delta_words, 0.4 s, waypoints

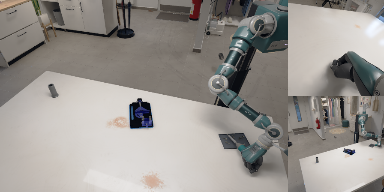R 525 877 444, 19 96 -21, -96 13 -25, 0, tips 35 65 102, 20 39 66, 6 36 69, -9 30 67, -21 28 66. Base. Camera 886, 0 66 75, 100 0 0

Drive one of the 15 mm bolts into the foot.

R right 85 up 1 away 42 ccw 25t499501499i499505490m500506486r498511484l499513481 B500500500
